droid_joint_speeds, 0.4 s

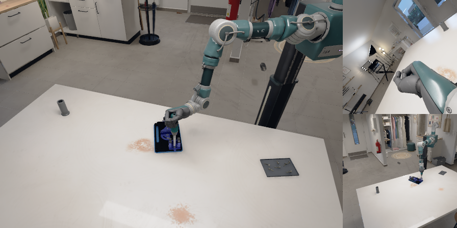R joints 48 97 -125 83 147 69 82, 231 -776 227, 91 -41 -9, -41 -91 0, 0, tips 35 65 102, 20 39 66, 6 36 69, -9 30 67, -21 28 66. Torso joints 785. Base. Camera 874 -910 886, -73 16 -66, 21 98 0

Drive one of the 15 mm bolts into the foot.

[-0.01, -0.01, 0.00, 0.01, 0.01, 0.02, 0.00, 1.00, 0.000, 0.000, 0.000, 0.000, 0.000, 0.000, 0.000, 0.000, 0.000, 0.000, 0.000, 0.000, 0.000, 0.000, 0.000, 0.000, 0.000, 0.000, 0.000]
